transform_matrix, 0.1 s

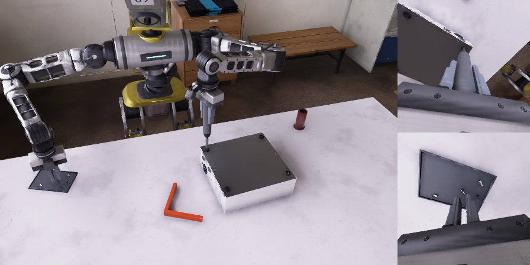R 347 -428 799, 0 0 -100, -16 99 0, 11. L 392 123 997, 1 0 -100, -93 -36 -1, 30. Base. Camera 1271 -139 1710, -74 19 -65, 25 97 0
right matrix: -0.986 -0.164 -0.003 0.347 -0.164 0.986 0.001 -0.428 0.002 0.002 -1.000 0.799; gripper: 0.011
left matrix: 0.362 -0.932 0.011 0.392 -0.932 -0.362 0.002 0.123 0.002 -0.011 -1.000 0.997; gripper: 0.030
base: 0.000 0.000 0.000

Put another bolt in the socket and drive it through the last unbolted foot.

right matrix: -0.987 -0.163 -0.004 0.348 -0.163 0.987 0.000 -0.428 0.004 0.001 -1.000 0.799
left matrix: 0.366 -0.931 0.002 0.393 -0.931 -0.366 -0.006 0.124 0.006 0.000 -1.000 0.991; gripper: 0.000
